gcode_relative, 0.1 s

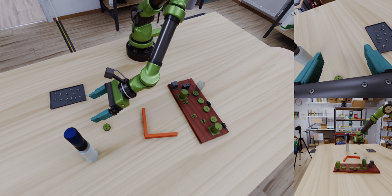R 310 -368 119, -24 -83 -50, -96 27 0, 88. Camera 622 -380 588, -45 34 -83, 52 85 7

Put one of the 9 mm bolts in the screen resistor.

G91 G1 X-13.7 Y-5.3 Z10.2 A3.4 B-1.1 C-3.5 S94.0
